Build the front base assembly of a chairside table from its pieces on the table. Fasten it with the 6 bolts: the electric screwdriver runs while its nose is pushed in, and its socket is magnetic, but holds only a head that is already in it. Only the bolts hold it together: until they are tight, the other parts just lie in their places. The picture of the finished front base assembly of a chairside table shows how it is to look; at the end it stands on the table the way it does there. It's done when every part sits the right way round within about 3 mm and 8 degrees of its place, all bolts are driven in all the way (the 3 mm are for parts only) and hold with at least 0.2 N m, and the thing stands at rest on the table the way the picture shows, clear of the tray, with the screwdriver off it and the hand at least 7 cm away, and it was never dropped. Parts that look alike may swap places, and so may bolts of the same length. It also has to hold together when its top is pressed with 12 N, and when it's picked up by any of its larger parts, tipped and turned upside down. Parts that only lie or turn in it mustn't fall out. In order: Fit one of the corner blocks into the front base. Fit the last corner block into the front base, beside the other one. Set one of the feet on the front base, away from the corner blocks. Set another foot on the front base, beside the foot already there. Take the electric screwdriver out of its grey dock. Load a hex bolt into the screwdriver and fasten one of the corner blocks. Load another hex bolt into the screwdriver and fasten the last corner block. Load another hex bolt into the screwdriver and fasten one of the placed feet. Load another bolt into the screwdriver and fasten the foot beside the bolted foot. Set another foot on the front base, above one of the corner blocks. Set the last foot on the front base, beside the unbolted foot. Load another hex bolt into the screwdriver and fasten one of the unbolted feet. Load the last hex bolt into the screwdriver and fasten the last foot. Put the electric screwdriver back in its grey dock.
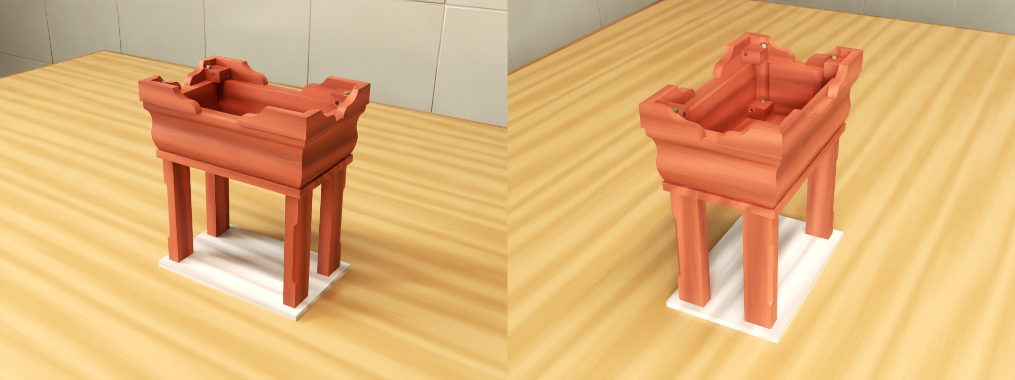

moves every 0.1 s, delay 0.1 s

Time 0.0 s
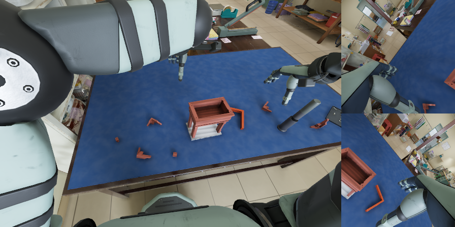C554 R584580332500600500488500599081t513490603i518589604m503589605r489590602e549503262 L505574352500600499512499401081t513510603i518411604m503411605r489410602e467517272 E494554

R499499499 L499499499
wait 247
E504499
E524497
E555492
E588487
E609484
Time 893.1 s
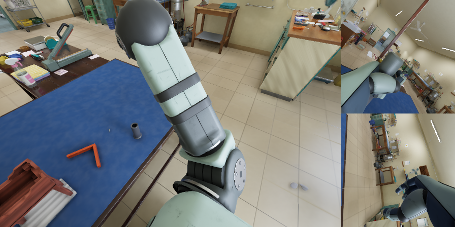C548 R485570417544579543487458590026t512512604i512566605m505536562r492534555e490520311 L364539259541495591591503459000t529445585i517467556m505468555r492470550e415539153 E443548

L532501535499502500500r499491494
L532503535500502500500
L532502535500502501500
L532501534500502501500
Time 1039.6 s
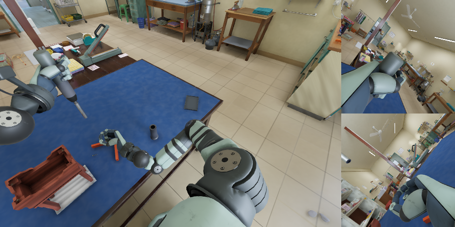C548 R424623326405474484482504598000t515534590i516542591m506537556r492535550e525619333 L435547336564498577577501436000t529445586i517467556m505467555r492470551e417522219 E453548

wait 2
Lt500499500r500491494
hold
R501498499
R501495500501500499500
R500493501503499497500
R500491502505498495500
R500490503507498493500
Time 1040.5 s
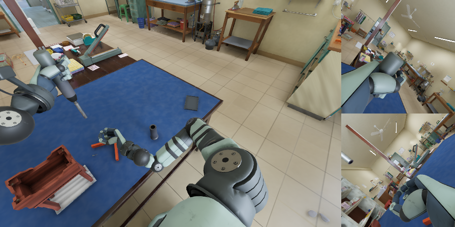C548 R424621326404478482481501598000t515534590i516542591m506537556r492535550e526617334 L435547336564498577577501436000t529445586i517467556m505467555r492470551e417522219 E453548

R500489503508497491500 Lt499498499
R500488504510496489500 Lm499493492r499492493
R500488504511495488500
R500487504512495487500 Lt500498498
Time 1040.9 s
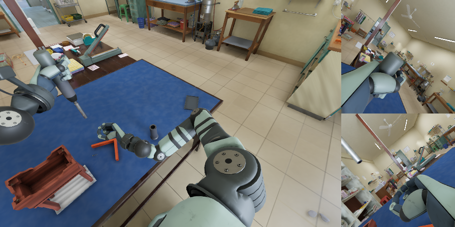C548 R424617328403494476476491597000t515534590i516542591m506537556r492535550e530608339 L435547336564498577577501436000t529445586i517467556m504467555r492470550e417522219 E453548

R500487504512495486500
R499488503512495487500 Lm500493492
R499487503512495487500 Lt499499499
R499486503512495486500 Lr499491494
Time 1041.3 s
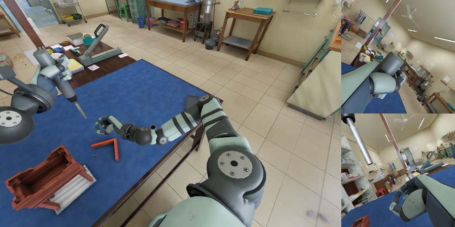C548 R423613330407518470466479592000t515534590i516542591m506537556r492535550e536595344 L435547336564498577577501436000t529445585i517467555m504468555r492470550e417522219 E453548

R499487503512495486500 Lm501493493
R499488502512495487500
R499487502512496487500e504479501
R499487503513496486500 Le500500502
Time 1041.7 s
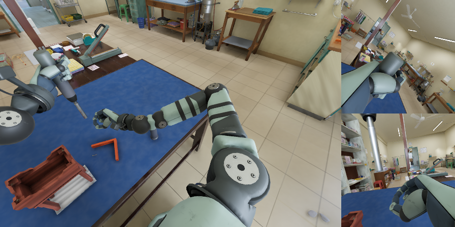C548 R423609332415542469455471584000t515534590i516542591m506537556r492535550e540583346 L435547336564498577577501436000t529445585i517467555m505467555r492470550e417522219 E453548

R499488503513495486500
R499488503512495486500
R498486503512495486500 Li500494493
R499487502512495486500
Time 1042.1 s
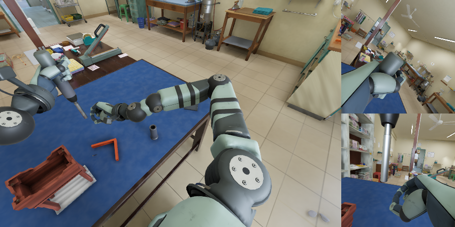C548 R422604334427564474443466575000t515534590i516542591m506537556r492535550e540574346 L435547336564498577577501436000t529445585i517467555m505467555r492470550e417522219 E453548

R499487502511496488500
R498488502510497489500
R498490502507497491500 Lt500499500
R499491502505498495500 Li501494493
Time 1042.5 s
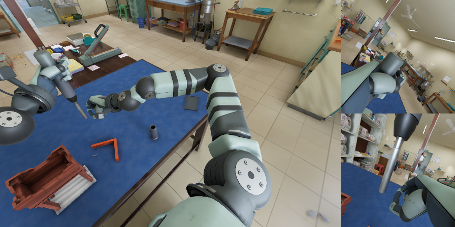C548 R422599336441579481433465566000t515534590i516542591m506537556r492535550e536564346 L435547336564498577577501436000t529445585i517467556m505467555r492470550e417522219 E453548

hold
R501498499501500499500 Lr499491495
hold
R500499498
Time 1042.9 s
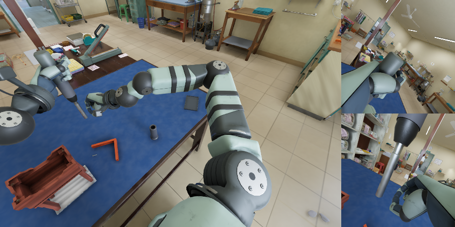C548 R422598337444581483431466564000t515534590i516542591m506537556r492535550e534561345 L435547336564498577577501436000t529445586i517467556m505467555r492470551e417522219 E453548

hold
Li501494493
Lt499499499
hold
Lm499493492r500491494
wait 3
Lr499492493
Lm501493492
hold
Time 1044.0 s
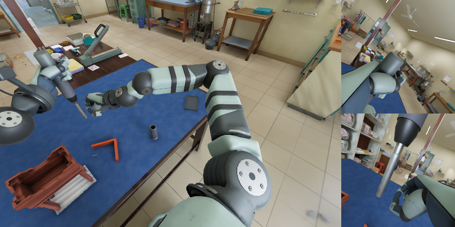C548 R422598337444581483431466564000t515534590i516542591m506537556r492535550e534561345 L435547336564498577577501436000t529445586i517467556m504467555r492470551e417522219 E453548

hold
hold
hold
hold
Lr499491494
hold
hold
Lt500499499
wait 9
Lm499493492
hold
hold
hold
hold
R502499500 Lm501493492
R506499503 Li502494492
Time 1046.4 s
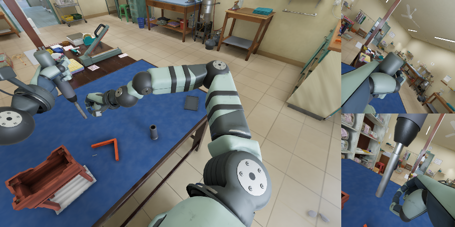C548 R422598337444581483431466564000t515534590i516542591m506537556r492535550e534561345 L435547336564498577577501436000t529445585i517467556m504467555r492470550e417522219 E453548

R512499507
R517498511 Lt499499500
R521497515
R526497519
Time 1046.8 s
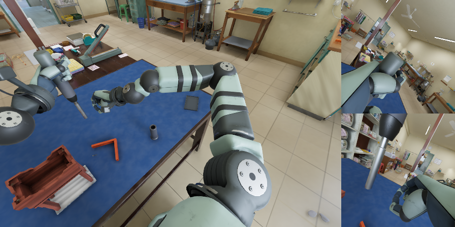C548 R428597342444581483431466564000t515534590i516542591m506537556r492535550e540562345 L435547336564498577577501436000t529445586i518467555m505468555r492470550e417522219 E453548

R530497522 Lr500491495
R533496525 Li500494493
R534495527
R534495528 Lr499491494
